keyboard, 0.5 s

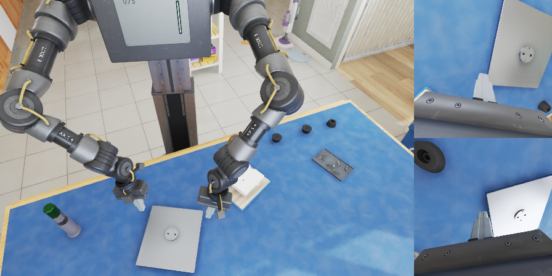R -264 872 423, 19 96 -20, 97 -21 -9, 0. L -14 870 392, -23 96 -14, -97 -20 16, 0. Base. Camera 929, -2 75 66, 100 2 0

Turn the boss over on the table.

R> d7 f28 s3 L> a7 f30 s2 q1
